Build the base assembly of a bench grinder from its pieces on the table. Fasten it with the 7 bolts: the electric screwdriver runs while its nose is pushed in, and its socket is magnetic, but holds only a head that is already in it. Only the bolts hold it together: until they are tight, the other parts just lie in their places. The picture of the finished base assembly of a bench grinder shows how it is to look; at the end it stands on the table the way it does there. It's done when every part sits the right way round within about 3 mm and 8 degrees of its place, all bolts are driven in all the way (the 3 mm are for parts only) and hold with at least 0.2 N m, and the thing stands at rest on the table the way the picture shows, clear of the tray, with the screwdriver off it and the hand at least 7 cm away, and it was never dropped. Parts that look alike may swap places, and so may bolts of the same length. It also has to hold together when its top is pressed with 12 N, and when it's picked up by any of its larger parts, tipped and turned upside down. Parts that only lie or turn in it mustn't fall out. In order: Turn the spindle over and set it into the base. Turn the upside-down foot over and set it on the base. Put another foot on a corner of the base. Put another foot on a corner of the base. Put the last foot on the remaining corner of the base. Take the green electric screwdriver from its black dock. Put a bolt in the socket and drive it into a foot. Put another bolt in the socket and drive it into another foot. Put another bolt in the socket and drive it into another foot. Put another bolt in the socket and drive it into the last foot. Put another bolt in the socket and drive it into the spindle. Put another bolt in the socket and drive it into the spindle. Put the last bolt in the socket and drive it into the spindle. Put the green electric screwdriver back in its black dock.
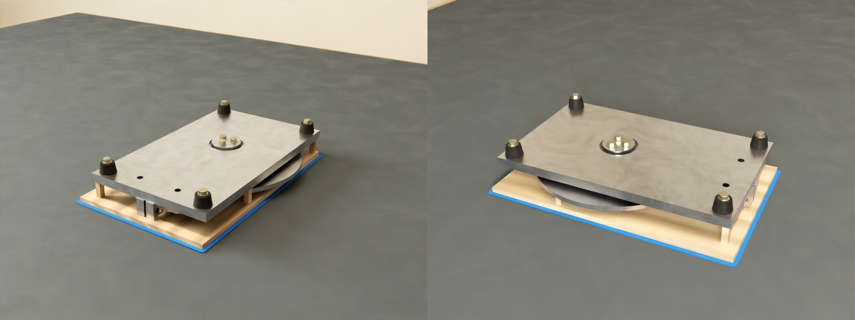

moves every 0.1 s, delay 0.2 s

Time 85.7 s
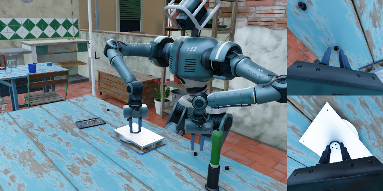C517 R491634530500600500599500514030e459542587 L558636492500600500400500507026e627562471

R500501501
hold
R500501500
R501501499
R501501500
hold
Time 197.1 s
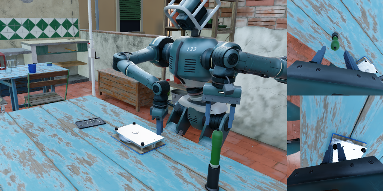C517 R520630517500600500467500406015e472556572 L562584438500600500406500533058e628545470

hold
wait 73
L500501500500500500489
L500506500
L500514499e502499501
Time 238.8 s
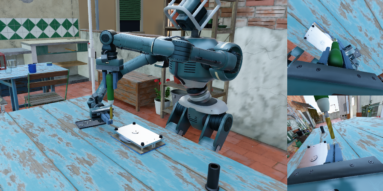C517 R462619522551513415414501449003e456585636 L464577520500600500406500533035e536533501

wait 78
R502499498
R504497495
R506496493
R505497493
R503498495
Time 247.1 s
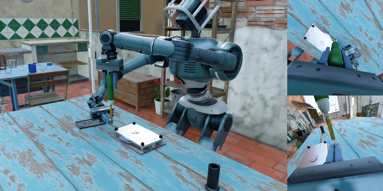C517 R463618521551513415414500449003e455585635 L464577520500600500406500533035e536533501

R501498497
R501498499
hold
R501498500
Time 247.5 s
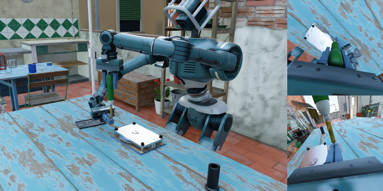C517 R464617519551513415414500449003e455585634 L464577520500600500406500533035e536533501

R500498500
R499498500
R499498500
R500498499
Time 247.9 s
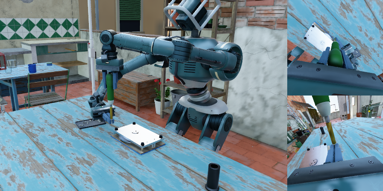C517 R464617519551513415414500449003e455584634 L464577520500600500406500533035e536533501

R501498499
R502498500
R501497501
hold
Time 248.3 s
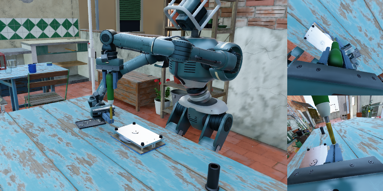C517 R464616519551513415414500449003e455584634 L464576519500600499406500533035e536533501

R499497499
R499496499
R500496499
hold
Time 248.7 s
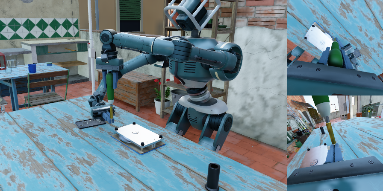C517 R464616519551513415414501449003e455584634 L464576520500600499406500533035e536532502

R500496500
hold
hold
R500498500
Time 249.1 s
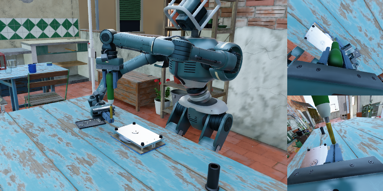C517 R464615519551513415414501449003e455584634 L464576519500600499406500533035e536532502

R500501501
R500501500
hold
hold
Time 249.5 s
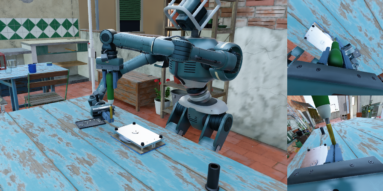C517 R464615519551513415414500449003e455584634 L464576520500600500406500533035e536532502

hold
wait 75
R500499500500500500515
R500499500500500500512
hold
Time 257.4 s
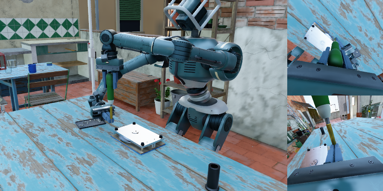C517 R464615519551513415414500449003e455584634 L464576520500600500406500533035e536533501

hold
R498501503
R494500510
R490500517505501497509
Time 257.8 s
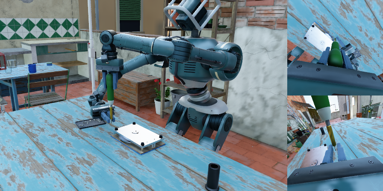C517 R464615519551513415414500449015e455584634 L464577520500600500406500533035e536533501

R488503522516503490500
R488506524527506484500e489467515 L501499502
R489508524533509480500 L502502507
R490509522534512480500 L503505515
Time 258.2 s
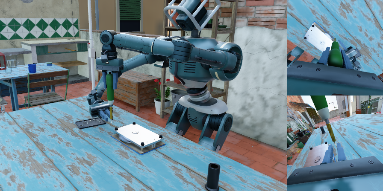C517 R461615525550518416414511451015e454580639 L464577520500600500406500533035e536533501

R491510521535514480500 L503508525
R491509521534516481500 L504511530
R490508521533519482500 L504514529
R490508521533521482500e496461496 L503516523
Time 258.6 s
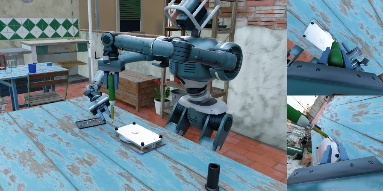C517 R457619535546543422419555482024e450565643 L465579526500600500406500533035e536533502

R490508521532523484500 L502516512
R489508522531525485500e500471496 L501513503
R489508523531527487500e501481501 L501506500500500500500e500503499
R490507523530529488500e501486502 L500501500
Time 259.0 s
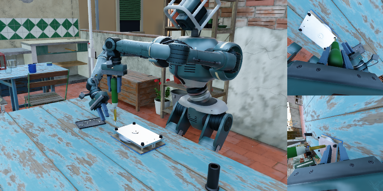C517 R453623544539565434439572534024e448549643 L467586535500600499406500533035e534536503

R491506522528531490500e501487501 L500498500
R491509523527532492500e501493501
R490507522526533494500e501496502
R489506523524535495500e500500503
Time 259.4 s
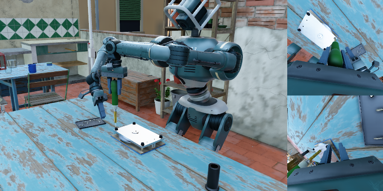C517 R449626554529583452477555580024e449542643 L467588535500600499406500533035e534537502

R489507524523536497500e500505504
R489508524522537500500e500510504
R489507524521538502500e500508501
R489505522519538504500
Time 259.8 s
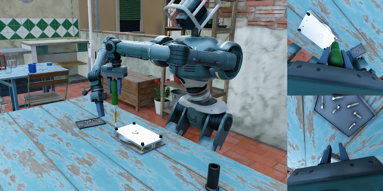C517 R445628564517594472526523594024e449542645 L467588535500600499406500533035e534537502

R490509521516536505500e498502494
R492514517513529505500 L500499500
R495519510507516503500
R499517502503506502500
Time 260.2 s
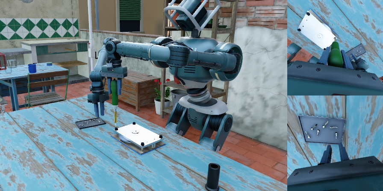C517 R441631574504600493572502570024e449544644 L467588535500600499406500533035e534537502

R500509500
R501502500
hold
hold
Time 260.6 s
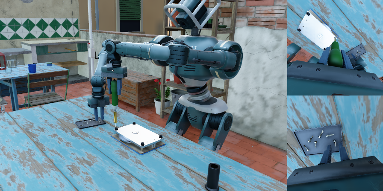C517 R440638576500600500582500558024e448546641 L467588535500600499406500533035e534537502

hold
hold
hold
hold
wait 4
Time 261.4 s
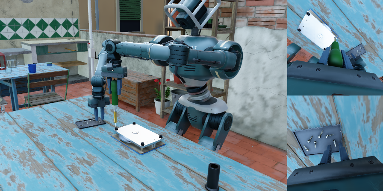C517 R440638576500600500582500558024e448546641 L467588535500600499406500533035e534536502

hold
hold
hold
hold
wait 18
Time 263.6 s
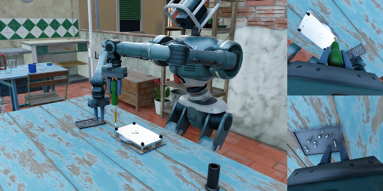C517 R440638576500600500582500558024e448546641 L467588535500600499406500533035e534536502

hold
hold
hold
hold
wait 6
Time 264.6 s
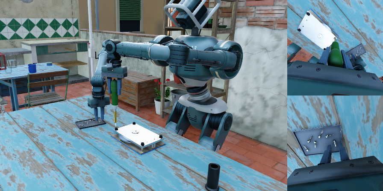C517 R440638576500600500582500558024e448546641 L467588535500600499406500533035e534536502

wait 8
R500500500500500500488
R500502500
R500505501
R500506501499501500500
R500505501
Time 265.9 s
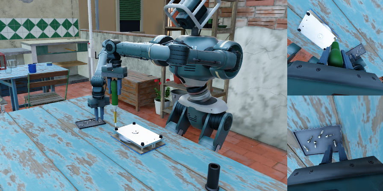C517 R440638576500600500582500558014e448546641 L467588535500600499406500533035e534536502

R500504501
R501504500
hold
R500501500500500500496
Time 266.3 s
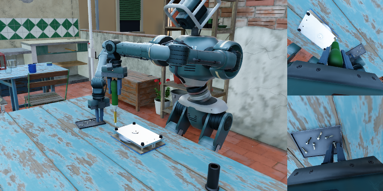C517 R440640577500600499582500557012e448547641 L467588535500600499406500533035e534536502

L501500502
L501502505
R499501502 L501504505
R498502503 L500504503
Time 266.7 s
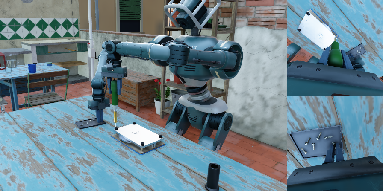C517 R440641577500600499582500557007e448548641 L467588535500600499406500533035e534537502

R498501503 L500503501
R499500501500500500494 L500503500
L500503500
L500503500
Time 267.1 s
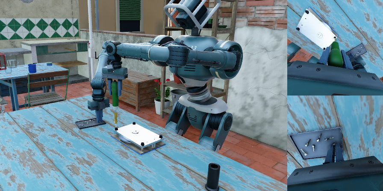C517 R439642578500600499582500557006e448548642 L467590537500600499406500533035e534537503

L501503500
hold
hold
hold
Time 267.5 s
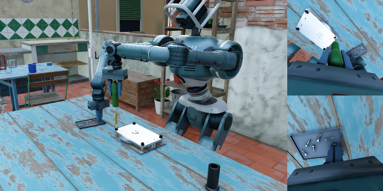C517 R439642578500600499582500557003e448548642 L467591537500600499406500533035e534538502

hold
L500502500
L500503500
R500500500 L501504500
hold
L501504500
L501505501
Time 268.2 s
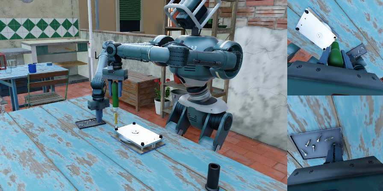C517 R439642578500600499582500557003e448548642 L467591537499600499406500533035e534538502

L500505502
hold
L499502499
L500501498
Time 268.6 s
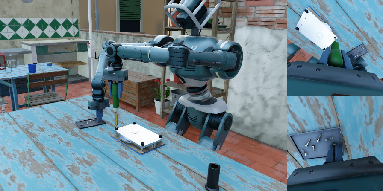C517 R439642578500600499582500557003e448548642 L467592537500600499406500533035e534538502

L501503498
L502504499
L502505501
L502506502
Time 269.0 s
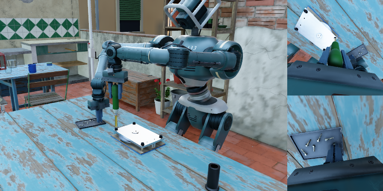C517 R439642578500600499582500557003e448548642 L467594536500600500406500533035e534539502

L500506503
L499504502
L499504500
hold
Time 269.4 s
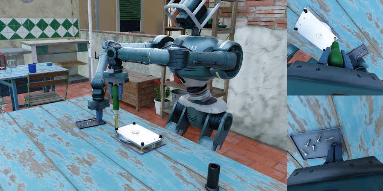C517 R439642578500600499582500557003e448548642 L468595537500600499406500533035e534540502

R500500500
hold
hold
hold
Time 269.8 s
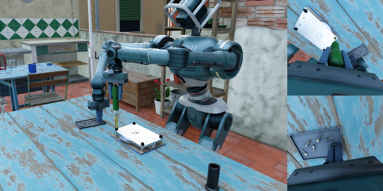C517 R439642578500600499582500557003e448548642 L468595537500600499406500533035e534540502

hold
L500504500
L500504499
L500504499
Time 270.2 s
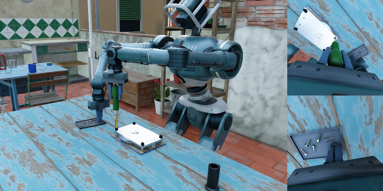C517 R439642578500600499582500557003e448548642 L468595537500600499406500533035e534540502

L500504500
L500505501
L499505501
hold
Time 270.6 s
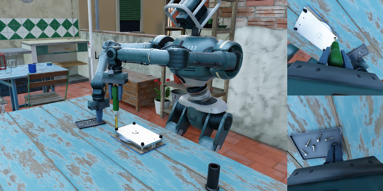C517 R439642578500600499582500557003e448548642 L468595537500600499406500533035e534540502

L499504499
hold
L500505499
hold
